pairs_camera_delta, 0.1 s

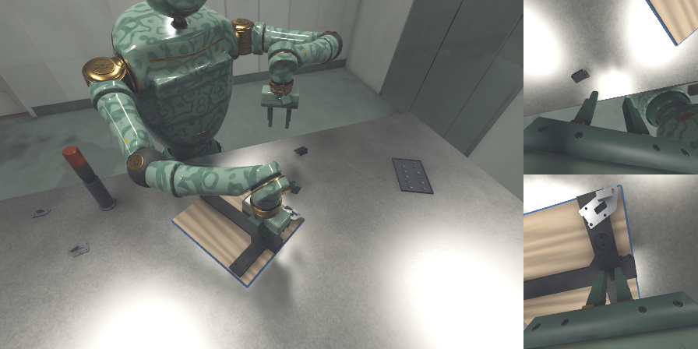R 10 155 686, 0 67 74, 76 48 -44, 16. L 56 -168 865, 0 68 73, -99 -10 9, 44. Base. Camera 643, 0 -68 -73

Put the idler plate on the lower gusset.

R: position x=+0 y=+0 z=+0 grip=-4 | L: position x=+0 y=+0 z=+0 | base forward=+0 left=+0 turn_left=+0.0
